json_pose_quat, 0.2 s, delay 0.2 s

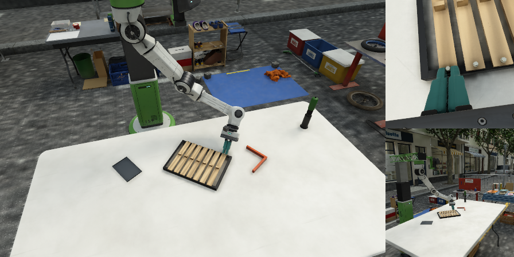R 634 375 31, 49 -42 -76, -64 -77 0, 6. Base. Camera 1449 8 1032, -71 16 -68, 24 97 -3
{"arm": {"position": [0.634, 0.375, 0.031], "rotation": [0.118, 0.883, -0.320, 0.323], "gripper": 0.006}, "base": [0.000, 0.000, 0.000]}

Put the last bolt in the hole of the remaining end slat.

{"arm": {"rotation": [0.118, 0.883, -0.320, 0.322], "gripper": 0.021}}
